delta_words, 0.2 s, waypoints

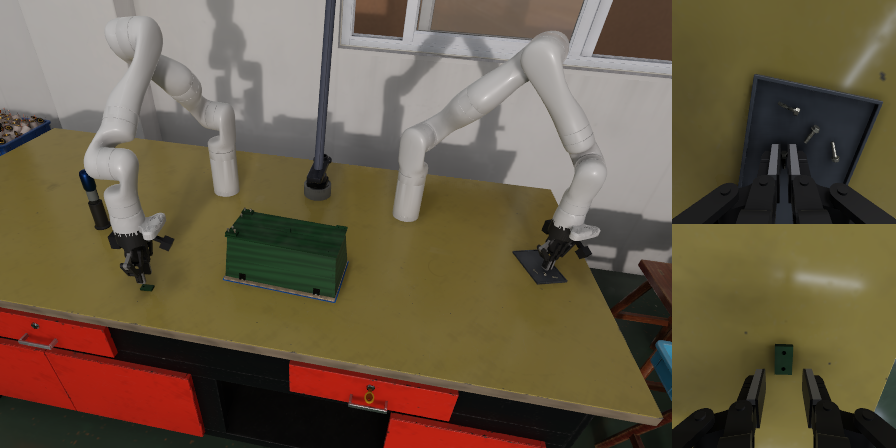R -466 746 811, 0 100 0, -4 0 -100, 30. L 673 777 947, 0 100 0, -94 0 -35, 5. Camera 809, 3 58 82, 100 -5 0

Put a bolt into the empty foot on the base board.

R right 0 L right 2 away 8 close 3
